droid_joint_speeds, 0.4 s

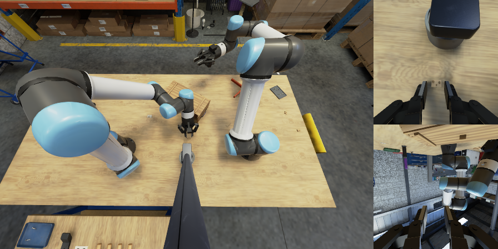R joints 2 38 70 19 33 0, 553 -70 272, -58 82 0, -82 -58 0, 30. L joints 47 11 125 117 67 49, 147 -12 57, -50 -6 -87, -10 99 -1, 30. Camera -103 0 839, 38 0 -93, 1 -100 0

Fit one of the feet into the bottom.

[0.00, 0.00, 0.00, 0.00, 0.00, 0.00, 0.65, 0.02, 0.03, 0.03, 0.07, -0.01, 0.02, 0.65]
